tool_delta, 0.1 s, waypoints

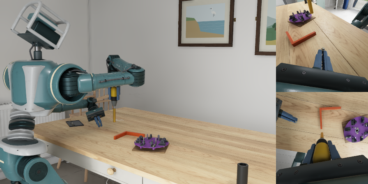R -133 298 1813, 0 100 0, 94 0 -33, 36. L -234 488 1956, 37 50 -78, -93 28 -26, 4. Base. Camera 543, 0 14 99, 100 0 0

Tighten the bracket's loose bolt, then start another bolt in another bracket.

R526456498500501500464 L520483539507523475496 B500501500
